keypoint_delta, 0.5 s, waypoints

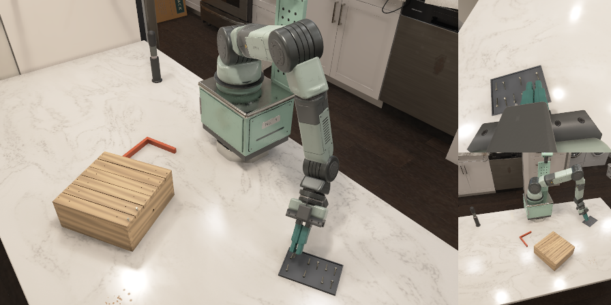R 174 867 691, -29 73 -62, -88 5 48, 6. Camera 913, 0 62 78, 100 0 0

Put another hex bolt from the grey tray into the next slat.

R328384477578525526597539525
